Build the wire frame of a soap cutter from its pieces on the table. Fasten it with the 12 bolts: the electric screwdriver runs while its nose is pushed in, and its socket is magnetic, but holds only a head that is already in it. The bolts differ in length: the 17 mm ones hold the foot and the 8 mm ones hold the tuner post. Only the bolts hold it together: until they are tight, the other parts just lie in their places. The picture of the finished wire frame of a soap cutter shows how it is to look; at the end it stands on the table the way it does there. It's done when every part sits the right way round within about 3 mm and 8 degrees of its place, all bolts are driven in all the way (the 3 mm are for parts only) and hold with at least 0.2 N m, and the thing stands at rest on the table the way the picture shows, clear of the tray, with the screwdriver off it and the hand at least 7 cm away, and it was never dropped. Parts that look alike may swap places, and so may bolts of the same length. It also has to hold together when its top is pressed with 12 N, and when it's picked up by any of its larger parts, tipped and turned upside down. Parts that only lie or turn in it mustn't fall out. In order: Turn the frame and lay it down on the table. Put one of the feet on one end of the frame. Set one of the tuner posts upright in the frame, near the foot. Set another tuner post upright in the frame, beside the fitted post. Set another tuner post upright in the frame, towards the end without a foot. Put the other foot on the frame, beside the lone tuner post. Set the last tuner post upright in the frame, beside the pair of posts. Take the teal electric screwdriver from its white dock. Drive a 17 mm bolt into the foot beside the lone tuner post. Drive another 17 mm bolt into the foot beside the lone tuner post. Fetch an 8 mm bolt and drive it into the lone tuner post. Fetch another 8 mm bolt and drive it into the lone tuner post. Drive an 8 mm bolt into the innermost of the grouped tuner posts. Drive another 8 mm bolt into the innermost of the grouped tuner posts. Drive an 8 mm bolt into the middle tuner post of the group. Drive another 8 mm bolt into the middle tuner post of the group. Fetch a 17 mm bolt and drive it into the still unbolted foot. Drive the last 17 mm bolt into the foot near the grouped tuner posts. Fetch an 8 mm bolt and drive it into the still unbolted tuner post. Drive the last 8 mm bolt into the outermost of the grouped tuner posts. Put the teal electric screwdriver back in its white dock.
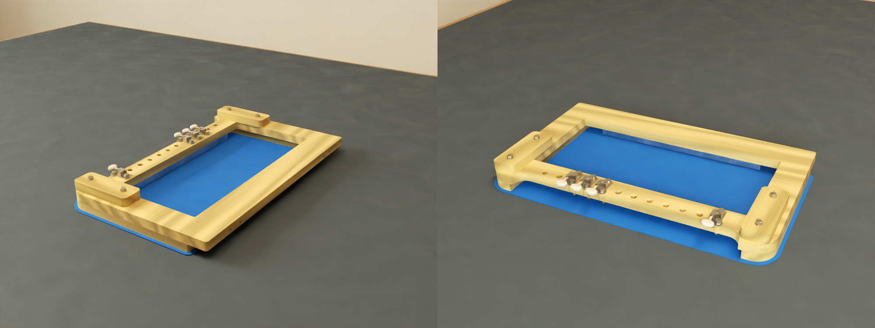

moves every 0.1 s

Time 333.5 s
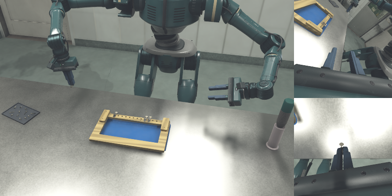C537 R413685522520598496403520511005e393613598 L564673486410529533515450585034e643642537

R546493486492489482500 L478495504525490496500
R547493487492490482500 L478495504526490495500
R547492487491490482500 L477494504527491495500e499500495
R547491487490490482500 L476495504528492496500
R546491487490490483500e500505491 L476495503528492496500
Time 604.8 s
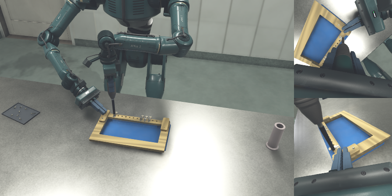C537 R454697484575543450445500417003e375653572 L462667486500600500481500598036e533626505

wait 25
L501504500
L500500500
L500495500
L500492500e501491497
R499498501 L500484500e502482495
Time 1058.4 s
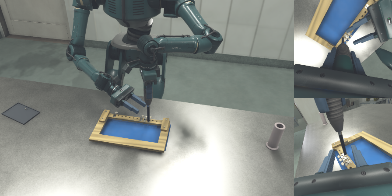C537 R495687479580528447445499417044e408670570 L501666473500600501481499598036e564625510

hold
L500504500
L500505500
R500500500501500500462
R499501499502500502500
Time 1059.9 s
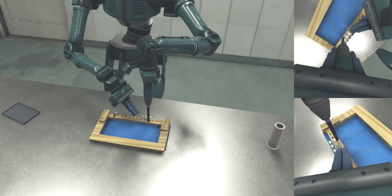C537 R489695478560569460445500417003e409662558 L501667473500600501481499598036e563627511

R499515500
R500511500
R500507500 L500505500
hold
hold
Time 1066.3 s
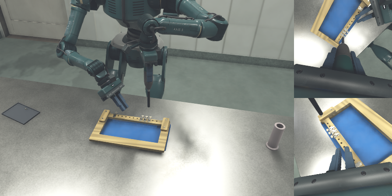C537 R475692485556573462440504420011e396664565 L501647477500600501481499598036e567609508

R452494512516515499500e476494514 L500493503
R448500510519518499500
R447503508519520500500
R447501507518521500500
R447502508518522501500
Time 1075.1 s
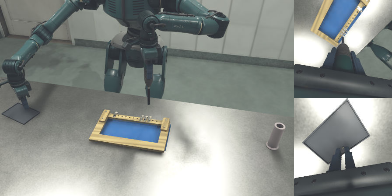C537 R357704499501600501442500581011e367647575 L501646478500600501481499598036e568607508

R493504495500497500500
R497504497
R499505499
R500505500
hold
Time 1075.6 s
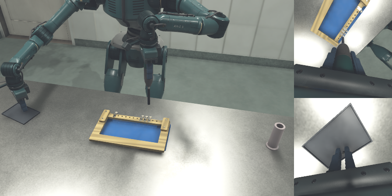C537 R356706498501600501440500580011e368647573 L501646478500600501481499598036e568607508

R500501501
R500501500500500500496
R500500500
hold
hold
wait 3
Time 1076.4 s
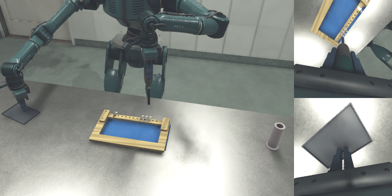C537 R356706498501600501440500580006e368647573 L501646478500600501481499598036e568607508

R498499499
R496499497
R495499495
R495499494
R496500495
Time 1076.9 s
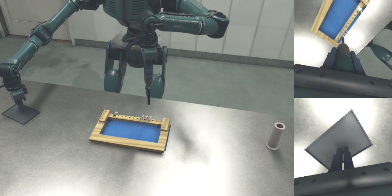C537 R354706496501600501440500580006e369646571 L501646478500600501481499598036e568607508

R497502497
hold
R499500499500500500505
hold
hold
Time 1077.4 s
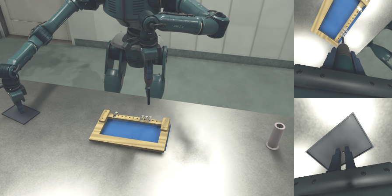C537 R353707495501600501440500580011e369645569 L501646478500600501481499598036e568607508

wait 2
R501496501
R501491501500502500503
R503492502500507500500
R506496502499513500497
R508499503500516500500
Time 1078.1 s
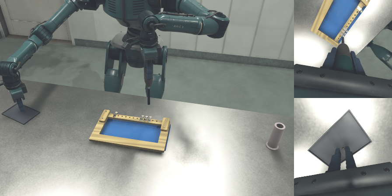C537 R354704496501600501446500584013e369646571 L501646478500600501481499598036e568607508

R508499504500516500500
R506499503500513500500
R503499502500509500500
R502500501
R501500501500501500500
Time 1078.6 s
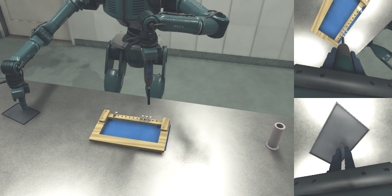C537 R357703497501600500467500595009e369647573 L501646478500600501481499598036e568607508

hold
hold
R500500500
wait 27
R500500500500499500500
R500499500500497500500
R500498501500493500500
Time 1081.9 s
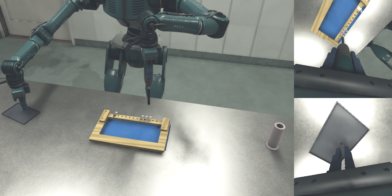C537 R357703497501600500466500594009e369647573 L501646478500600501481499598036e568607508

R499498501500489500500
R499498501500486500500
R499497501500485500500
R499497502500485500500e499500501
R499497502500486500500
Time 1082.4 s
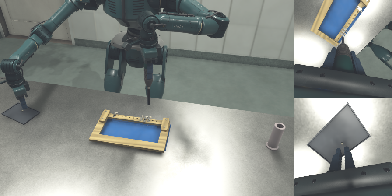C537 R357702498501600501443500582009e367646574 L501646478500600501481499598036e568607508

R500501501500489500500
R499505500500494500500
R499506500
hold
hold
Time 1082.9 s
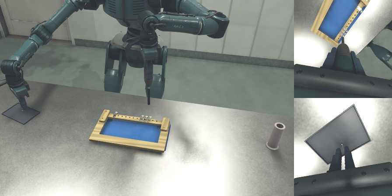C537 R357703498501600501435500576009e368646574 L501646478500600501481499598036e568607508

hold
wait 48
R501502501
R501505501
R500506500
R500505500
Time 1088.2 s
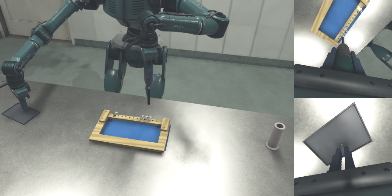C537 R357705498501600501435500576009e368647574 L501646478500600501481499598036e568607508

R500504500
R500503501
R500502500
hold
hold
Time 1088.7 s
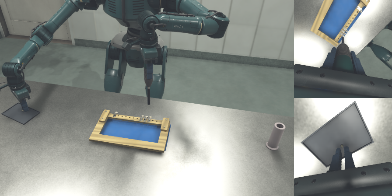C537 R357707498501600501435500576009e368647574 L501646478500600501481499598036e568607508

R500499500500500500503
R500499500500500500503
R500500500500500500495
hold
hold
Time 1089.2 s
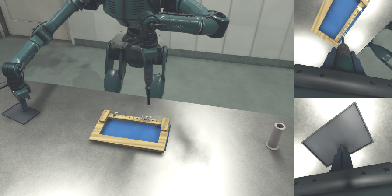C537 R357706498501600501435500576004e368647574 L501646478500600501481499598036e568607508

hold
hold
R499500500
R498500499
R498501499
R499502499
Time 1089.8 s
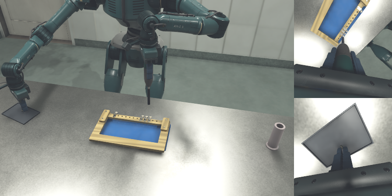C537 R356707498501600501435500576004e368647573 L501646478500600501481499598036e568607508

hold
R500501500500500500495
hold
hold
hold
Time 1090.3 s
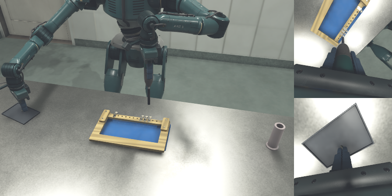C537 R356707498501600501435500576001e369647573 L501646478500600501481499598036e568607508

hold
hold
hold
hold
hold
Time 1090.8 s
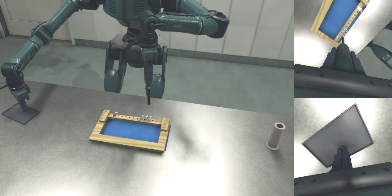C537 R356707498501600501435500576002e369647573 L501646478500600501481499598036e568607508

hold
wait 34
R499497500
R499490500
R505479499499498499500
R513471498498495497500
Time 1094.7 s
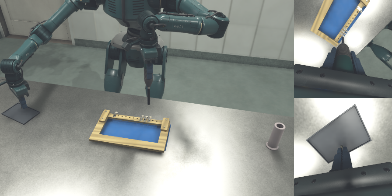C537 R358701497502600500433501575002e367646574 L501646478500600501481499598036e568607508

R526474496496490494500
R540486494493484491500
R550497494491481490500
R554499494489480490500
R555498493488480490500e509515508
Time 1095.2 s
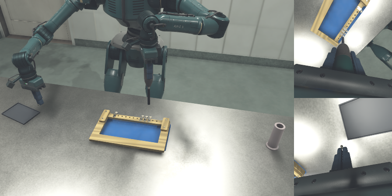C537 R382695495519597488415523548002e367648577 L501646478500600501481499598036e568607508

R556498493487479490500
R555498493486480491500
R553497492485481492500
R554497492484481492500
R554498493484482493500
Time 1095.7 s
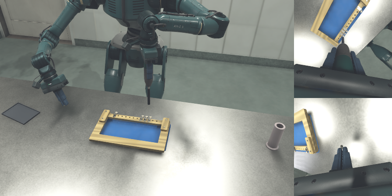C537 R412693491541587474410544506002e373656580 L501646478500600501481499598036e568607508

R555498493482482494500e517516502
R554497493481483494500
R554497493481484494500 L500499500500499500500
R554497494481484495500 L500498500500497500500
R555497494479485496500 L500499500500492500500
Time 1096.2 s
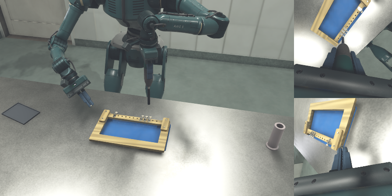C537 R442691488560571462420547462002e382664580 L501646478500600501478499597036e568607508

R553497494478486496500 L500499500500486500500
R553497494478487497500 L500499500500480500500e502497501
R554496494478488497500e527513499 L500499500500475500500
R554496495477489498500 L501499500500470500500
R553496495477490498500 L500499500500467500500
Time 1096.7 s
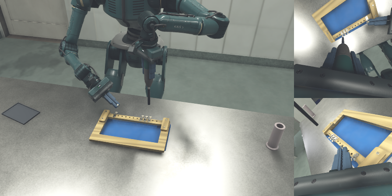C537 R471690486573549452435527429002e396670580 L502646477500600501437499578036e568607508

R551495493476491498500 L500498500500468500500e501497500
R550496494477492498500e527506493 L500499500500471500500
R548496492480494499500 L501499499500474500500
R544496487485496500500 L500499500500479500500
R536500485492498500500 L500502501500486500500
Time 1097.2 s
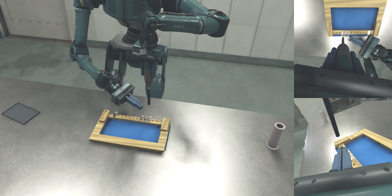C537 R497688481580529447445501417002e411672574 L502646477500600500408500540036e568606508

R524500488497500500500 L500503500500493500500
R513500493499500500500 L500503500
R505500497
R500499499
hold
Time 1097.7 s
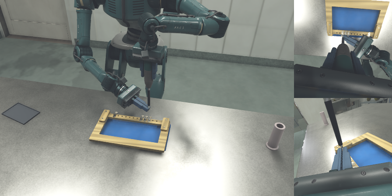C537 R502688479580528447445500417002e417671570 L502647477500600500407500537036e568607508

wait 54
L500499500
L499500499
L499501499
L499503500
L500504500
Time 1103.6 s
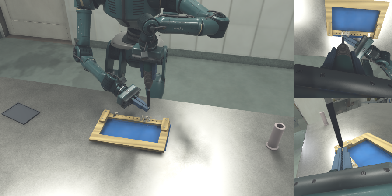C537 R502688479580528447445500417002e416671570 L501648477500600500407500537036e568607508

L500502500
L500501500
hold
hold
hold
hold
L500499500
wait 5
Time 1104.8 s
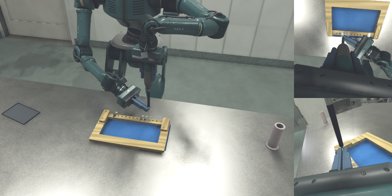C537 R502688479580528447445500417002e416671570 L501649477500600501407500537036e568607508

Le495524501
hold
hold
hold
hold
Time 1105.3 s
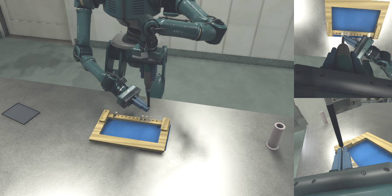C537 R502688479580528447445500417002e417671570 L501649477500600501407500537036e566613508

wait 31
L500500501499501500500
L499500501499506500500
L500500500500512500500
L500499500500516500500
L500499500500518500500
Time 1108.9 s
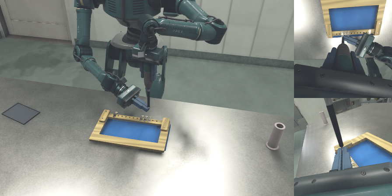C537 R502688479580528447445500417001e417671570 L501649477500600500414500551036e566613508

L500499500500519500500
L499500500500519500500
L499500500500519500500
L500499500500518500500
L500499500500518501500
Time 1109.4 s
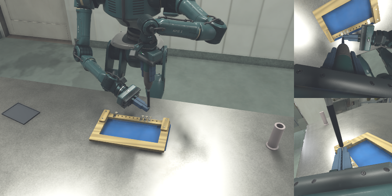C537 R502688479580528447445500417002e417671570 L501649477500600501437500578036e566613508

L500499500500518501500
L500500500500518500500
L499500500499518500500
L499499501499518500500
L500499500500517500500
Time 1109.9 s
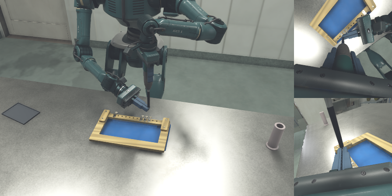C537 R502688479580528447445500417001e416671570 L501649477500600500464500593036e566613508

L500499500500514501500
L500499500500509501500
L500499500500505500500
hold
hold
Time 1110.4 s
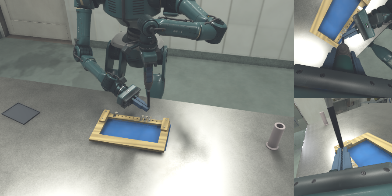C537 R502688479580528447445500417002e416671570 L501649477500600501482499598036e566613508

hold
Le495517501
hold
hold
hold
hold
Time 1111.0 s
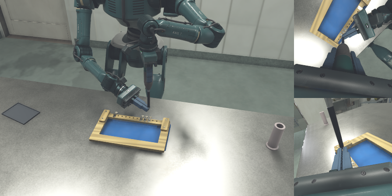C537 R502688479580528447445500417002e416671570 L501649477500600501482499598036e565617509

hold
L499499500499500500500
hold
hold
L500499500
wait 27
L500500500
hold
hold
L500500500
hold
hold
hold
hold
hold
L499500500
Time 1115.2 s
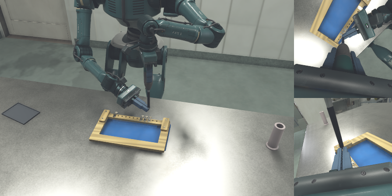C537 R502688479580528447445500417002e416671570 L501649477500600501482499598036e565617509

hold
hold
L500500500
Le497511501
hold
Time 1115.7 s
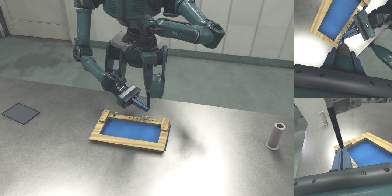C537 R502688479580528447445500417002e416671570 L501649477500600501482499598036e564619509

hold
R500498501499500499500
hold
hold
hold
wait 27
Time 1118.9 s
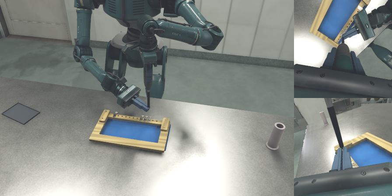C537 R502688479580528447445500417002e416671570 L501649477500600501482499598036e564620509

L500500500499499501500
L500500500499494501500
L500500500500489500500
L499500500500485500500
R500499500 L499499500499483500500
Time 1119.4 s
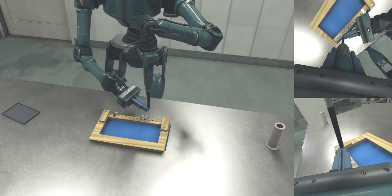C537 R502688479580528447445500417001e416671570 L501649477500600501465499594036e563620509

L500499500499482501500
L500500499500482501500
L500500499500481501500
L500500500499481500500
L500499500499481500500
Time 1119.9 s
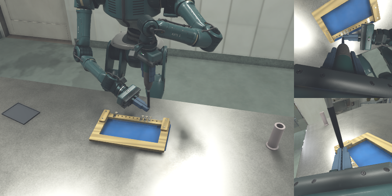C537 R502688479580528447445500417001e416671570 L501649477500600500435500576036e563621509

L500499500500482501500
L500499500500482501500
L500500500499482500500
L499500500499481500500
L500500500500482500500
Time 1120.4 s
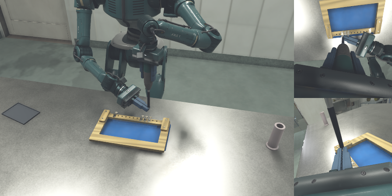C537 R502688479580528447445500417002e416671570 L501649477500600500413500549036e562623509

L500499500500486501500
L500499500500489501500
hold
L499500500499498500500
hold
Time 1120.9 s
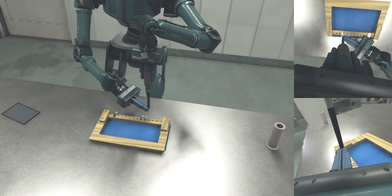C537 R502688479580528447445500417001e416671570 L501649477500600500407500536036e562623509

hold
Le498505501
hold
hold
hold
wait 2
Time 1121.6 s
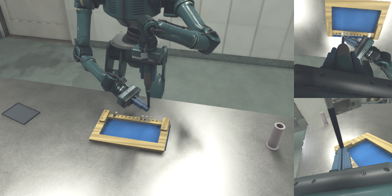C537 R502688479580528447445500417001e416671570 L501649477500600500407500536036e561625509

hold
hold
hold
hold
hold
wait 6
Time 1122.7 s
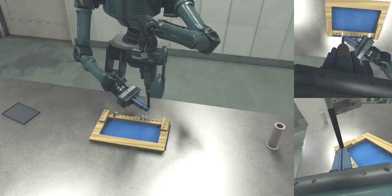C537 R502688479580528447445500417001e416671570 L501649477500600500407500536036e561625509

hold
hold
hold
hold
hold
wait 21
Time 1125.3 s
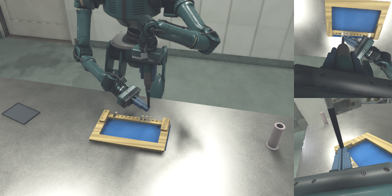C537 R502688479580528447445500417001e416671570 L501649477500600500407500536036e561625509

hold
hold
hold
hold
hold
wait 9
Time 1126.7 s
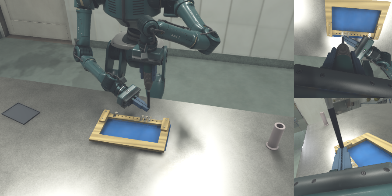C537 R502688479580528447445500417001e416671570 L501649477500600500407500536036e561625509

hold
hold
hold
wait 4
R500500500500500500514
R500500500500500500508
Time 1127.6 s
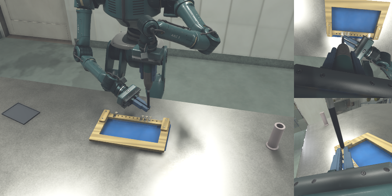C537 R502688479580528447445500417009e417671570 L501649477500600500407500536036e561625509

R500500500
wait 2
L500497500
R499500500500500500536 L500496500e502494499
R497500502
R493500504
